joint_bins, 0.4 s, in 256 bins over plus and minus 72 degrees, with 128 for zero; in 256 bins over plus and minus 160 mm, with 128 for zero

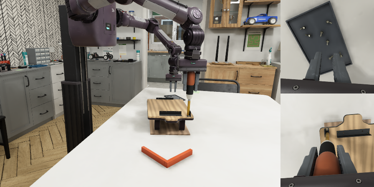R joints 100 26 -125 64 -66 21 23, 606 -252 208, 0 -1 -100, -96 -27 0, 35. L joints 84 50 -122 85 -52 -1 -136, 468 324 58, 0 0 -100, -99 -15 0, 20. Torso joints 809. Base. Camera 633 -1108 395, -27 93 -25, 96 28 1

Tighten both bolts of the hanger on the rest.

130 129 129 130 126 128 128 1 128 128 128 128 128 128 128 46 128 128 128 128
